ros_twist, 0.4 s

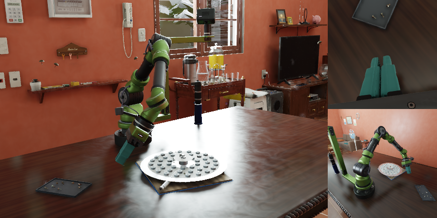R 357 -274 845, -26 -51 -82, -89 46 0, 6. Camera 1256 -786 1228, -77 60 -21, 62 79 -3

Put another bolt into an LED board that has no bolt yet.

twist: {linear: {x: 0.084, y: 0.158, z: 0.000}, angular: {x: -0.59, y: 0.35, z: 0.02}}
gripper: {position: 0.000}
